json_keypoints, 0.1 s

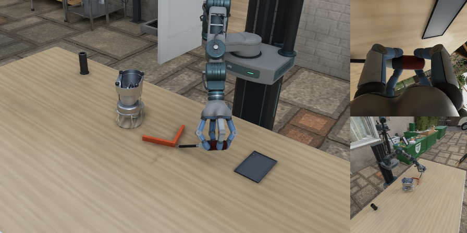R 686 233 74, 45 38 -81, 55 59 59, 47, tips 0 -32 156, 31 0 156, 0 34 156, -33 0 156. Base. Camera 1651 741 888, -68 -49 -54, -60 80 3
{"arm": {"points": [631.9, 187.2, 171.0, 667.7, 213.2, 54.5, 704.9, 252.8, 94.1], "thumb": [0.0, -31.9, 156.1], "index": [30.9, 0.0, 156.1], "middle": [0.0, 34.2, 155.5], "ring": [-33.4, 0.0, 155.9]}, "base": [0.0, 0.0, 0.000]}

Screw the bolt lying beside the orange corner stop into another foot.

{"arm": {"points": [624.5, 194.2, 176.0, 664.4, 224.2, 63.7, 693.5, 255.3, 94.8], "thumb": [0.0, -7.2, 144.4], "index": [-3.0, -11.0, 137.6], "middle": [-4.0, 6.2, 142.5], "ring": [5.5, -11.0, 133.0]}}
